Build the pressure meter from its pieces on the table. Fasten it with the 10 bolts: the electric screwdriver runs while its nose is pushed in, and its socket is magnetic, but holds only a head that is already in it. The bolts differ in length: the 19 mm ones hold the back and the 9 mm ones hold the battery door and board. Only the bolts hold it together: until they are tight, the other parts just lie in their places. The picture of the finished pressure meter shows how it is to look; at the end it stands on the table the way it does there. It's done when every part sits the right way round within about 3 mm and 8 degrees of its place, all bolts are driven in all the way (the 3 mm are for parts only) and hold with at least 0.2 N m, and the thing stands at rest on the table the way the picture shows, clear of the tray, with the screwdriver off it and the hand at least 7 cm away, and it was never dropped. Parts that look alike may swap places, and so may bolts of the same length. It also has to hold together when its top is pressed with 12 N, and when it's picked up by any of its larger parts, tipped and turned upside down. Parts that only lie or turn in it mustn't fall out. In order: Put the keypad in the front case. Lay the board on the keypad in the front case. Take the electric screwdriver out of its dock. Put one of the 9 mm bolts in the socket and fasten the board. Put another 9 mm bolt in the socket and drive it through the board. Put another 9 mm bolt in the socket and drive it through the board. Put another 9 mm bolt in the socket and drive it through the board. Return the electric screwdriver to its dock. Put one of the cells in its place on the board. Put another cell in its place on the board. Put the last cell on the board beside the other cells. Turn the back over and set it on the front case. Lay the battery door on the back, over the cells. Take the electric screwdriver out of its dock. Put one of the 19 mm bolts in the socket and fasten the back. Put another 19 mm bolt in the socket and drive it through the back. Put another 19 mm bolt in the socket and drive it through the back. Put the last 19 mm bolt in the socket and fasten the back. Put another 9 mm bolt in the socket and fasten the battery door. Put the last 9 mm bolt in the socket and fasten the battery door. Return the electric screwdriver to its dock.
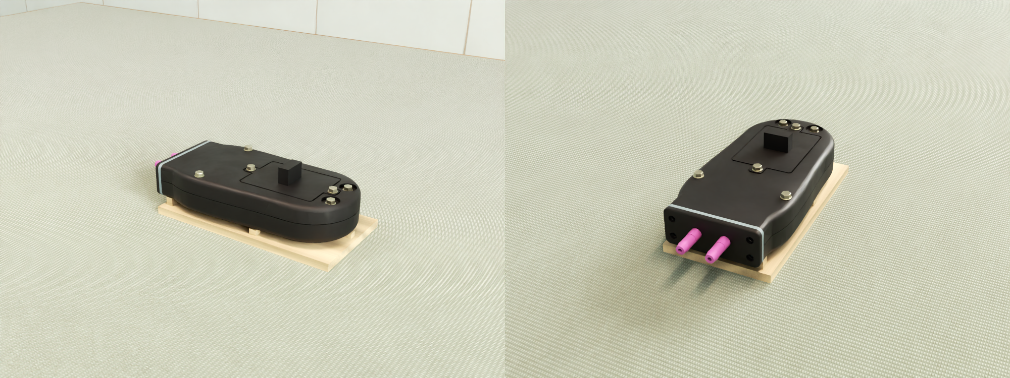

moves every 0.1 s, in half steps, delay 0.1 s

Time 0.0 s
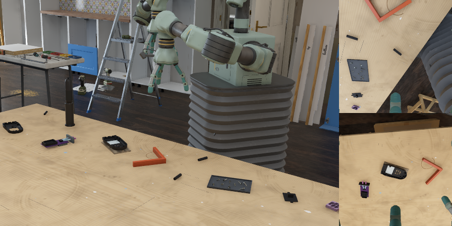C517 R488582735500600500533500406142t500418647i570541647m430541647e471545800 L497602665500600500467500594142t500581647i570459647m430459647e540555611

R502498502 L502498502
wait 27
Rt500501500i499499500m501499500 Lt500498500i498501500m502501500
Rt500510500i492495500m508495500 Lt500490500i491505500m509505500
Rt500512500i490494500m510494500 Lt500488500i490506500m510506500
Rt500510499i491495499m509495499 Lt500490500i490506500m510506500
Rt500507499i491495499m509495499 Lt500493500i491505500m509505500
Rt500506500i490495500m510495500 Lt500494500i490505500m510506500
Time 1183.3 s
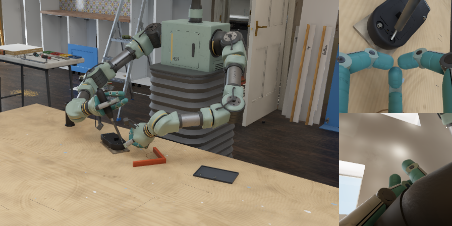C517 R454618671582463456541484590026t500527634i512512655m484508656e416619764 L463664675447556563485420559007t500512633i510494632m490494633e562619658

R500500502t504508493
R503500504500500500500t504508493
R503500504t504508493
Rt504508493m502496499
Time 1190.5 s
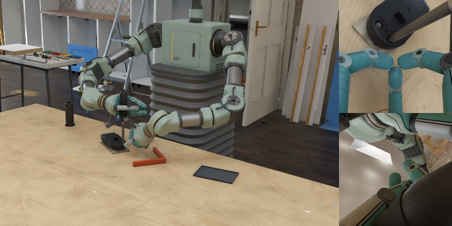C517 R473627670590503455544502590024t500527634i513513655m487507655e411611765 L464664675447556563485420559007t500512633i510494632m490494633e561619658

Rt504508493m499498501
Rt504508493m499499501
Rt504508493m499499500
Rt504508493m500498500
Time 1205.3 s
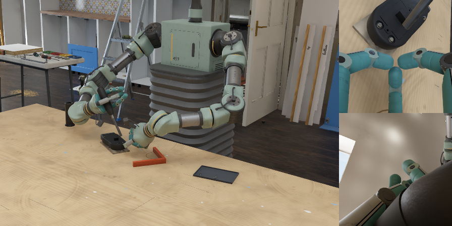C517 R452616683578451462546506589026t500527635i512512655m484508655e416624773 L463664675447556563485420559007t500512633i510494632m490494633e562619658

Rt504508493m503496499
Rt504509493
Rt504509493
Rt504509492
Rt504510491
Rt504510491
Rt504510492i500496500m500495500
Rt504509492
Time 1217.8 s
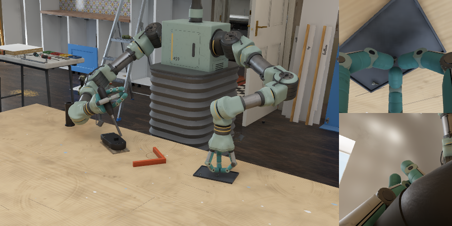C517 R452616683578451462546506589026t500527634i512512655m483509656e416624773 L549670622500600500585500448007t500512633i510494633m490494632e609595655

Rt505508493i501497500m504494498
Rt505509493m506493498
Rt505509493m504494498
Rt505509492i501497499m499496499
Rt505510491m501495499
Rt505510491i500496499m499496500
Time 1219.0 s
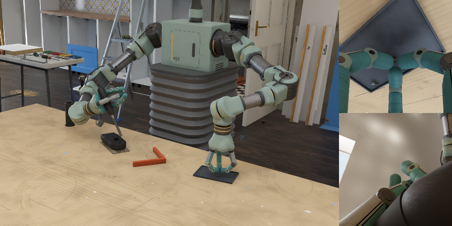C517 R452616683578451462546506589023t500526636i510511654m485508655e416624773 L549669622500600500585500448007t500512633i510494633m490494632e609595655

Rt505509491m501495499 L483472497
Rt505509492m500495499 L483488495
Rt505508493 L487508496
Rt505508493m500496499 L494516499
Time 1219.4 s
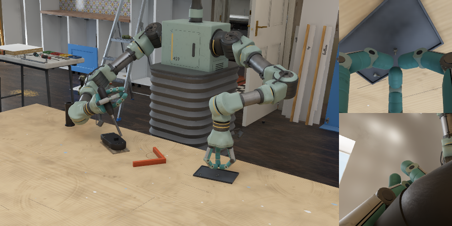C517 R452616683578451462546506589023t500527634i511511654m486507655e416624773 L546666621500600500585500448007t500512633i510494633m490494632e608594654

Rt505508493i500497501m501496499 L498514502
Rt505509493
Rt505508493i503498501m501496500
Rt505509492i502498500
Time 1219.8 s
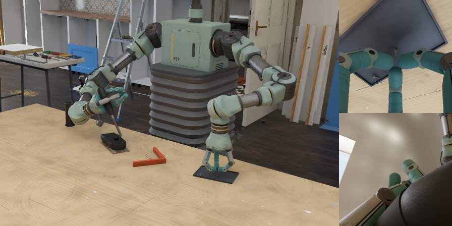C517 R452616683578451462546506589024t500525636i514513656m487506654e416624773 L546668621500600500585500448007t500512633i510494633m490494632e607595654

Rt505510491m500497500
Rt505509492i500496500m498498500
Rt505509492i499495499
Rt505509492i501496500
Rt505509493i500495499m499497500
Rt505508493i500495499
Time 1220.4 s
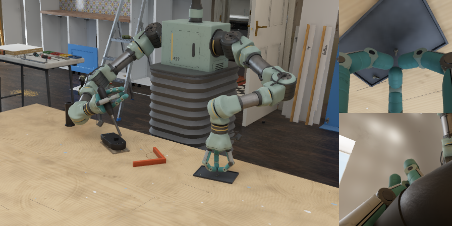C517 R452616683578451462546506589027t500526636i515514656m484508655e416624773 L546668621500600500585500448007t500512633i510494633m490494632e607595654

Rt505509492i501496499
Rt505510491i500496499m501496500
Rt505509492
Rt505508493i499495499
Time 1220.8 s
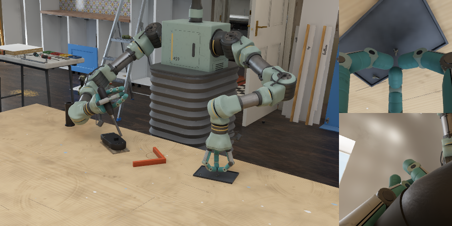C517 R452616683578451462546506589027t500527635i512512655m482510657e416624773 L546668621500600500585500448007t500512633i510494633m490494632e607595654

Rt505509493i499495499m500496499
Rt505509493i499495499m502495499 L500498502
Rt505510491i499496499m504494499 L498506500
Rt505510491m501494499 L496516499
Rt505510491i500496500m502494499 L494524499
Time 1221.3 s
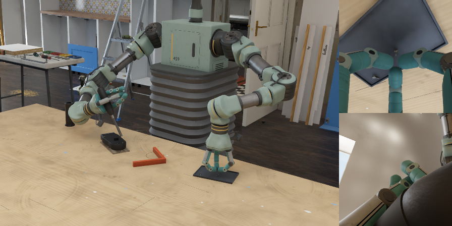C517 R452616683578451462546506589023t500525637i510510654m484510656e416624773 L546669621500600500585500448007t500512633i510494633m490494632e607596654

Rt505510491m501494499 L492526500
Rt505509492m499495499 L494524501
Rt505509492i500497500m500494499 L494520503
Rt505509493i501498501 L498516502
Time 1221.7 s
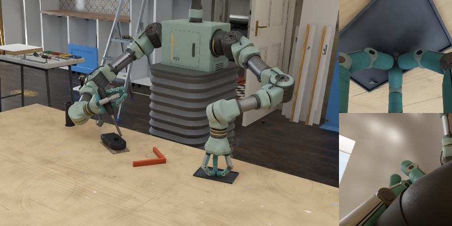C517 R452616683578451462546505589024t500527634i510510654m484508656e416624773 L545673620500600500585500448007t500512633i510494633m490494632e605598654

Rt505508493i502498501m501494498 L498512502
Rt505509492i503499501
Rt505510491i502498500
Rt505509492i503498500 Lm499500501
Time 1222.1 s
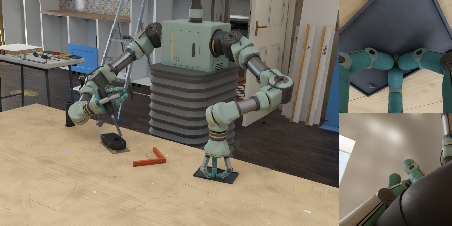C517 R452616684578451462546506589025t500527635i514513656m486506654e416624773 L545675620500600500585500448007t500512632i510494632m490494632e605599654

Rt505508493i501497500m499497500 Lt500498501i499500501m501501501
Rt505508493i500496500 Lt500498499i498501499m502501499
Rt505508493i499495500 Lt500496498i495503497m505503497
Rt505508493 Lt500495497i492504495m507504495
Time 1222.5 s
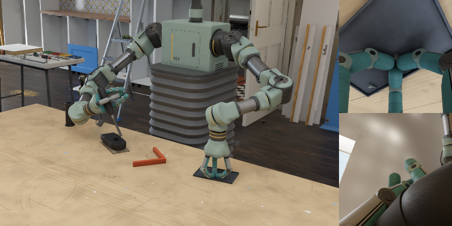C517 R452616683578451462546506589026t500527635i515514656m486506654e416624773 L545675620500600500585500448003t500510631i509495631m492495631e604599654

Rt505508493i501496500m499497500
Rt505508493i499495499 Lt500499500i498501499m502501499
Rt505509493m500498500 Li498502499m501501500
Rt505509493i497494499
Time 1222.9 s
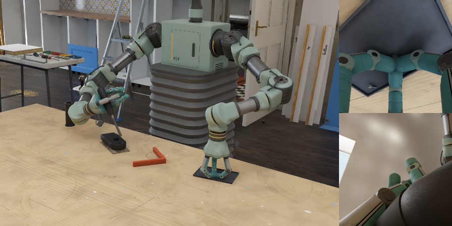C517 R452616683578451462546506589027t500527635i516514656m486507655e416624773 L545675620500600499585500448000t500508631i507496631m493496630e605599654

Rt505510491m501497500 Lt500499500m502501500
Rt505510491i497494498
Rt505510491i500495499m500496500 Li498503498
Rt505510491i498494498m500496500
Rt505509492i501496499m499496500 Lt500498499
Rt505510492i501496499m498496500
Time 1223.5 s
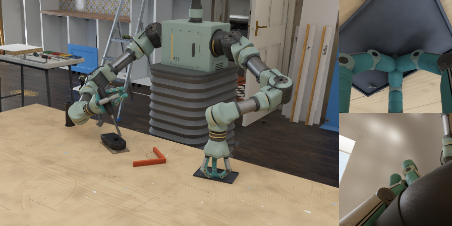C517 R452616683578451462546506589027t500526635i512512656m482510657e416624773 L545675620500600499585500448000t500508631i507496631m493496631e605599654

Rt505509493i502496499m501495499
Rt505509492i502496498m502494499
Rt505510491m501494499
Rt505510491i504497498m499495499
Rt505509492i504498499
